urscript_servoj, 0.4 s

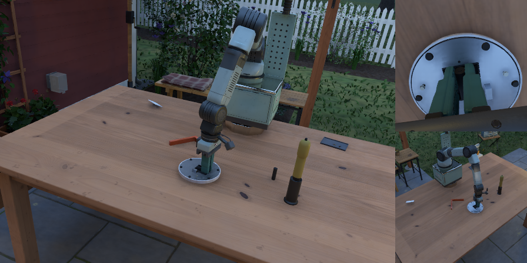R joints -12 60 -14 96 27 26 79, 501 -14 32, 0 0 -100, 99 -15 0, 13. Camera 1514 310 696, -84 -31 -44, -38 92 8
servoj([-0.2041, 1.0520, -0.2364, 1.6838, 0.4713, 0.4613, 1.3831])
rq_move(220)

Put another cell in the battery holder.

servoj([-0.2034, 1.0564, -0.2353, 1.6817, 0.4721, 0.4593, 1.3827])
rq_move(180)
